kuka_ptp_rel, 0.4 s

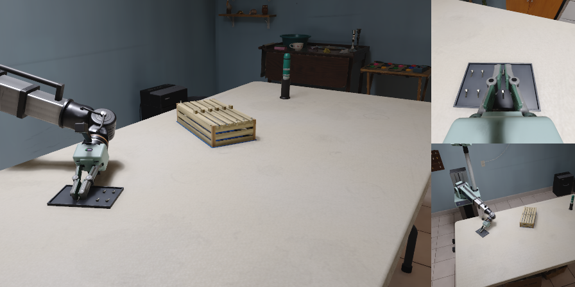R joints -30 72 78 78 -67 -81 -74, 665 121 21, 48 -77 -42, -85 -53 0, 6. Torso joints 580. Base. Camera 1403 -390 449, -53 77 -35, 82 57 -1

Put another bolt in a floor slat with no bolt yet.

PTP_REL {A1 0.00, A2 0.94, A3 -2.5, A4 -2.5, A5 0.32, A6 -0.09, A7 -1.03}
GRIP(0.4)
